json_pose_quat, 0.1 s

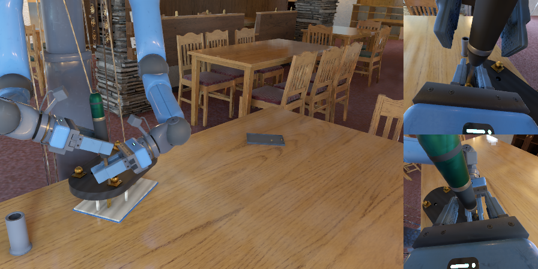R 513 -118 213, 15 89 -42, 99 -14 6, 62. L 515 -135 136, -11 -93 -35, -98 15 -9, 23. Base. Camera 1291 -403 573, -74 55 -38, 58 81 3
{"right": {"position": [0.513, -0.118, 0.213], "rotation": [0.333, -0.627, -0.565, -0.421], "gripper": 0.062}, "left": {"position": [0.515, -0.135, 0.136], "rotation": [0.409, 0.516, -0.638, 0.398], "gripper": 0.023}, "base": [0.000, 0.000, 0.000]}

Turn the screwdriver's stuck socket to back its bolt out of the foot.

{"left": {"rotation": [0.422, 0.499, -0.652, 0.383]}}
